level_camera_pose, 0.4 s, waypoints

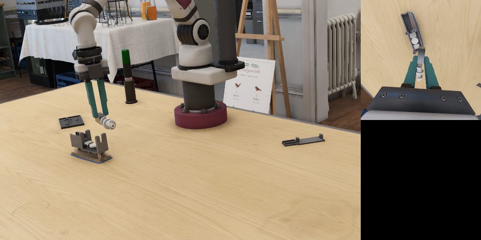R -250 368 1299, 5 100 -1, 88 -3 47, 17. Camera 505, -3 30 95, 100 9 0
R437592575505600499588497547017

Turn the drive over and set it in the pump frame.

R421593587502600500567499574000
